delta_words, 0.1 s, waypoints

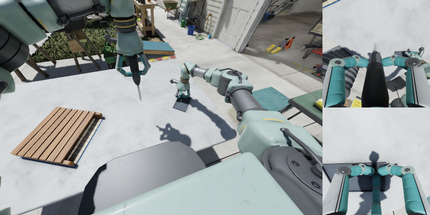R 155 591 588, 1 100 -1, 84 0 55, 9, tips 0 -13 132, 11 6 132, -10 6 132. L -102 253 386, 2 100 -1, -7 1 100, 27, tips 0 21 132, 19 -15 133, -17 -10 132. Base. Head -18 50. Camera 1357, 0 77 63, 100 0 0

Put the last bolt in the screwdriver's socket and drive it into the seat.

R right 2 up 10 near 2 open 2t500499500i501501500m499501501 L up 1 tipaway 0 close 14t501485489i479516482m515510489 B500499501 E503500
